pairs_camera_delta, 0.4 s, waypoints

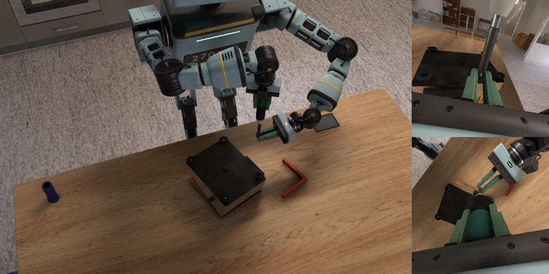R 195 -112 1559, 3 62 78, 98 15 -15, 32. L 207 -2 1701, -94 33 -6, -30 -75 59, 11. Base. Camera 2300, -2 -62 -79

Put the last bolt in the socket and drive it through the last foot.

R: position x=+0 y=-3 z=-4 rotation rx=+0.1 ry=+0.4 rz=+0.3 grip=-32 | L: position x=+3 y=-1 z=+1 rotation rx=-0.7 ry=+0.4 rz=-0.5 grip=+5 | base forward=+0 left=+0 turn_left=+0.0
